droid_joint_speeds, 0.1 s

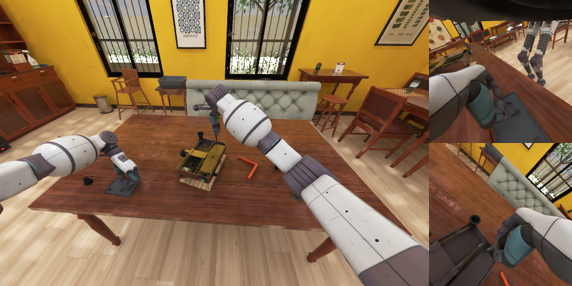R joints 89 13 -50 76 27 -90 39, 911 -10 214, -6 -9 -99, 100 0 -6, 22, tips 22 32 152, 33 75 153, 9 73 154. L joints 93 52 -84 59 123 -94 -100, 674 443 30, -27 0 -96, 29 95 -8, 2, tips 24 -42 133, 27 -74 136, 9 -55 92. Torso joints 453. Base. Head 0 38. Camera 215 0 662, 79 0 -62, 0 -100 0

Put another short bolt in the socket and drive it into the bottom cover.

[0.00, 0.00, 0.00, 0.00, 0.00, 0.00, 0.00, 0.94, 0.000, 0.000, 0.000, 0.000, 0.000, 0.000, 0.000, 0.000, 0.000, 0.00, 0.00, 0.00, 0.00, 0.00, 0.00, 0.00, 0.99, 0.000, 0.000, 0.000, 0.000, 0.000, 0.000, 0.000, 0.000, 0.000, 0.000, 0.000, 0.000, 0.00, 0.00, 0.00]
